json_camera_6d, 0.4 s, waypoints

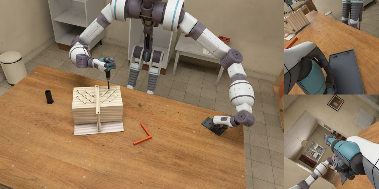R -145 -204 1413, 95 -18 25, 31 62 -72, 0, tips 84 118 99, 32 46 76, 7 44 71. L 500 237 1520, -7 67 74, 90 36 -24, 0, tips 24 -50 133, 28 -66 135, 9 -55 82. Base. Camera 1150, 8 -75 -65
{"right": {"position": [-0.145, -0.204, 1.413], "rotation": [0.026, -0.761, -0.648, 0.308, 0.623, -0.719], "gripper": 0.000, "thumb": [0.084, 0.118, 0.099], "index": [0.032, 0.046, 0.076], "middle": [0.007, 0.044, 0.071]}, "left": {"position": [0.500, 0.237, 1.520], "rotation": [0.422, -0.648, 0.634, 0.904, 0.355, -0.239], "gripper": 0.000, "thumb": [0.024, -0.050, 0.133], "index": [0.028, -0.066, 0.135], "middle": [0.009, -0.055, 0.082]}, "base": [0.000, 0.000, 0.000]}

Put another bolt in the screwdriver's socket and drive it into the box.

{"right": {"position": [-0.145, -0.202, 1.414], "rotation": [0.017, -0.751, -0.660, 0.304, 0.633, -0.712], "gripper": 0.000, "thumb": [0.084, 0.118, 0.099], "index": [0.032, 0.049, 0.075], "middle": [0.007, 0.047, 0.069]}, "left": {"position": [0.499, 0.238, 1.521], "rotation": [0.425, -0.648, 0.632, 0.903, 0.357, -0.240], "gripper": 0.001, "thumb": [0.024, -0.051, 0.132], "index": [0.028, -0.063, 0.134], "middle": [0.009, -0.054, 0.083]}, "base": [0.000, 0.000, 0.000]}
